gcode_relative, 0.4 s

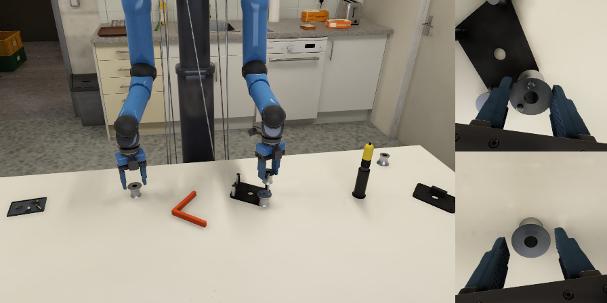R 381 -268 54, 0 0 -100, -26 97 0, 60. L 436 206 84, -1 -2 -100, -40 92 -1, 49. Base. Camera 1517 -119 802, -86 14 -49, 16 99 1

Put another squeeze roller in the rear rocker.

T1 G91 G1 X-0.5 Y0.7 Z-15.8 A0.0 B0.2 C0.0 S19.7
T2 G91 G1 X-0.6 Y-0.1 Z-20.8 A0.0 B0.0 C0.0 S39.5
